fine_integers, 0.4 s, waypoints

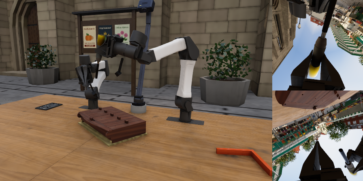R 295 -179 193, 84 53 -13, -49 84 23, 2. L 289 -99 375, 3 -96 27, 99 -2 -17, 29. Camera 1119 433 368, -91 -37 -19, -38 93 1
29497,-17906,19327,-2798,17140,5891,183,28927,-9870,37471,9113,11220,-14479,2944

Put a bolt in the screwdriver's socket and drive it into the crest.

30792,-17371,16660,787,20341,8436,0,28932,-9865,37459,9115,11275,-14469,2433
